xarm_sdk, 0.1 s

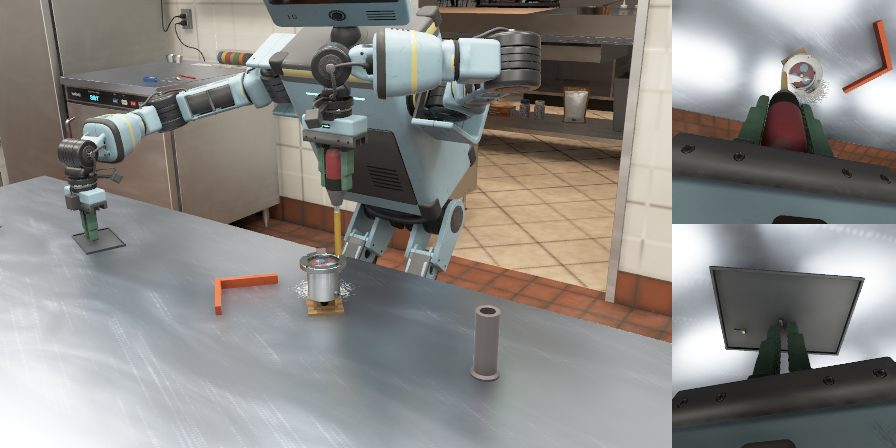R 533 -498 22, 0 0 -100, 4 100 0, 10. L 480 245 266, -1 0 -100, 2 -100 0, 36. Base. Camera 1440 1010 630, -73 -59 -34, -62 79 -3
right.set_servo_cartesian([532.6, -497.9, 22.5, 179.9, -0.2, 177.8])
right.set_gripper_position(76)
left.set_servo_cartesian([479.9, 245.1, 265.6, 179.9, 0.5, 1.3])
left.set_gripper_position(275)
base.move(0.0, 0.0, 0.0)

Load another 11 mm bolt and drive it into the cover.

right.set_servo_cartesian([532.7, -497.9, 16.1, 179.9, -0.2, 179.0])
right.set_gripper_position(77)
left.set_servo_cartesian([480.0, 245.1, 258.1, 179.9, 0.5, 1.3])
left.set_gripper_position(198)
